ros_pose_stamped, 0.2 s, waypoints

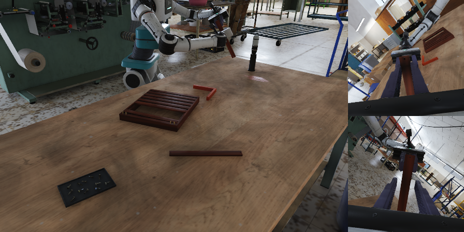R 488 -17 252, -1 100 0, 86 1 50, 46. L 466 14 289, 10 -98 -18, -87 0 -50, 23. Base. Camera 539 -1726 559, -18 86 -47, 98 20 0
right_pose: {position: {x: 0.4878, y: -0.0173, z: 0.2522}, orientation: {x: -0.349, y: -0.613, z: -0.612, w: 0.356}}
right_gripper: {position: 0.0455}
left_pose: {position: {x: 0.4662, y: 0.0137, z: 0.2891}, orientation: {x: 0.417, y: -0.644, z: 0.572, w: 0.289}}
left_gripper: {position: 0.0235}
base: {forward: 0.0000, left: 0.0000, turn_left: 0.000}

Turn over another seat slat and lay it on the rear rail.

right_pose: {position: {x: 0.4882, y: -0.0097, z: 0.2520}, orientation: {x: -0.350, y: -0.613, z: -0.612, w: 0.356}}
left_pose: {position: {x: 0.4661, y: 0.0139, z: 0.2893}, orientation: {x: 0.416, y: -0.644, z: 0.572, w: 0.289}}
left_gripper: {position: 0.0001}
